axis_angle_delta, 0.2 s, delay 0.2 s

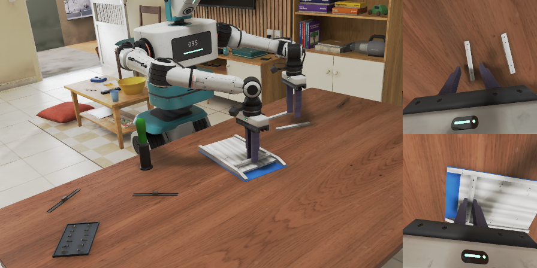R 564 -99 32, 0 -2 -100, -99 16 0, 16. L 443 275 66, 0 0 -100, -92 40 0, 56. Base. Camera 1553 -1096 722, -73 57 -39, 64 77 -7

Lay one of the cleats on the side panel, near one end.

right position: 0.0 0.0 -0.4; rotation: 1.00 -0.09 0.01 1.0; gripper: 0.0
left position: 0.0 0.0 0.0
base: 0.0 0.0 0.0
